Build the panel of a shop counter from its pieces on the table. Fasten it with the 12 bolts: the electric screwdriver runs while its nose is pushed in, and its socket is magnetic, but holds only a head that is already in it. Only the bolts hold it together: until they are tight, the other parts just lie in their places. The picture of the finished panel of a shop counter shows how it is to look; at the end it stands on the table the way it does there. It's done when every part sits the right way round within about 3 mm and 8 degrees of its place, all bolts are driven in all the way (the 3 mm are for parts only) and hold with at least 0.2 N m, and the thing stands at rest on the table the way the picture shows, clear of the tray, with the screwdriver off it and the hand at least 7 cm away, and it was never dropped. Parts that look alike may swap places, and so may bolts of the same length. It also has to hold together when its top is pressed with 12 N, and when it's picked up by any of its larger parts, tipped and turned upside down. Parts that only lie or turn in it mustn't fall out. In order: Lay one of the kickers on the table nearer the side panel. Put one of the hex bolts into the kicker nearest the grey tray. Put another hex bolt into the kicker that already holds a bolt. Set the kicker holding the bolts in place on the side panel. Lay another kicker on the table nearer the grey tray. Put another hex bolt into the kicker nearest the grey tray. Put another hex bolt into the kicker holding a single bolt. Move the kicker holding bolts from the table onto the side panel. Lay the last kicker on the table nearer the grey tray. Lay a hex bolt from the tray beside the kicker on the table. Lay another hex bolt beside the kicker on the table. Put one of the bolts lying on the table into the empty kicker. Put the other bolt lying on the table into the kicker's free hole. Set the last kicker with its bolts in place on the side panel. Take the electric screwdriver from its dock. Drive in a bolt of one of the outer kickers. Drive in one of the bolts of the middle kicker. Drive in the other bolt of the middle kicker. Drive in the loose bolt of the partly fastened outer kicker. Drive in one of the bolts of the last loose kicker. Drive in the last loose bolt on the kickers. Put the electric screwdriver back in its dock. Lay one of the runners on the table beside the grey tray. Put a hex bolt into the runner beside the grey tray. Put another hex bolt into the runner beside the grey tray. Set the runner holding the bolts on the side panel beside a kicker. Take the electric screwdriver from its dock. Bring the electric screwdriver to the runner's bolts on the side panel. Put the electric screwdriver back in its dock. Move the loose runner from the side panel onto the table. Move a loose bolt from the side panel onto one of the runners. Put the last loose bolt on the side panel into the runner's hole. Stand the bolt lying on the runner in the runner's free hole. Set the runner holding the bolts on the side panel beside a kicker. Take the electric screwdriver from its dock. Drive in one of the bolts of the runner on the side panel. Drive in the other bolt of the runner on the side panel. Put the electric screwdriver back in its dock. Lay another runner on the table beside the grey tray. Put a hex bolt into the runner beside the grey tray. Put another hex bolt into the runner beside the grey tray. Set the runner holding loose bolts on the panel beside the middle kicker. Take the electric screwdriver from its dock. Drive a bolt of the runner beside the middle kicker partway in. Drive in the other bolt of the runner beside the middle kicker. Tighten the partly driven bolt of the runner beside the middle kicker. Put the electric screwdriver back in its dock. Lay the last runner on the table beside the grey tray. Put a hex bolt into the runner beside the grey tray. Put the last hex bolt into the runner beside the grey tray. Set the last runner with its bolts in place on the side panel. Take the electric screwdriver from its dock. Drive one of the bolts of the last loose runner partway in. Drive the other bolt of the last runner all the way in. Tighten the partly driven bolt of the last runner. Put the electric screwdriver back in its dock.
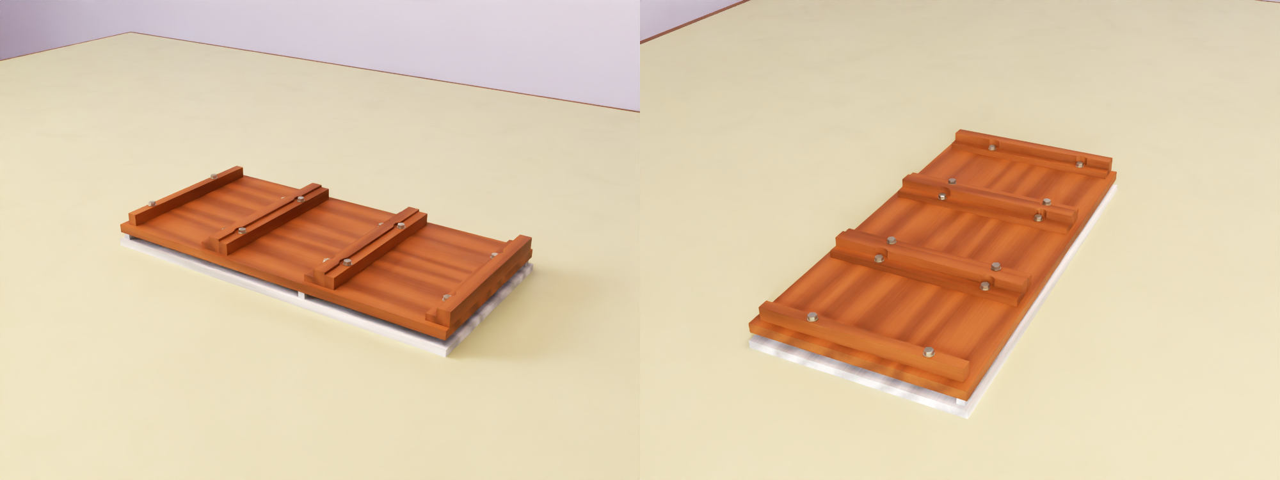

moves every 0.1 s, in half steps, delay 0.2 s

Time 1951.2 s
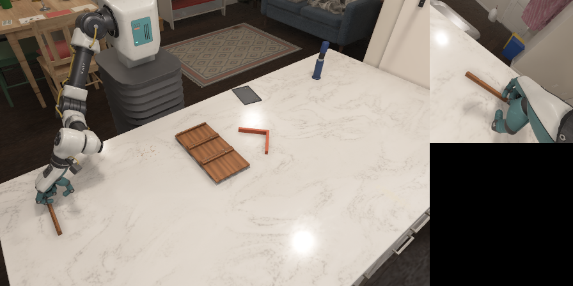C542 R366700406500600500418500442017t517523606i518567608m506543574r490540566l479539560e352671493

R500496533t500502500i500498499
Rt501504499i501494498m500500498r500500498l500500498
Rt500499500i500501500m500500499r500500499l500500499
R499496503t500501500i499502501m500500501r500501500l500500501
Rl500500501
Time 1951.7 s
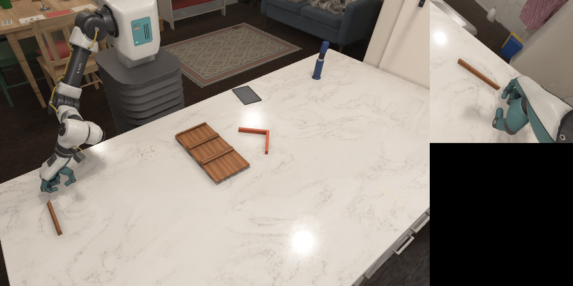C542 R366700413500600500418500442011t517527606i518563607m506543573r490540565l479539559e346671496

Rr500500501
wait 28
R503498496t499491501i499509499
R505498482t498489501i499510500
R510502460
R513504432499500498500t500497500
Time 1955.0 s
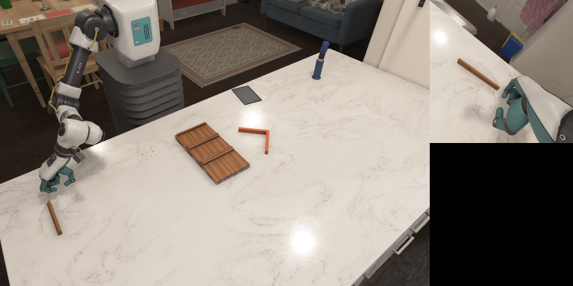C542 R366700412500600500418500442023t516521607i516573608m506543574r490540566l478539560e347671496

R517510419501500497500i500501500
R515514418t501500499
R512518435
R506520462
R503518483
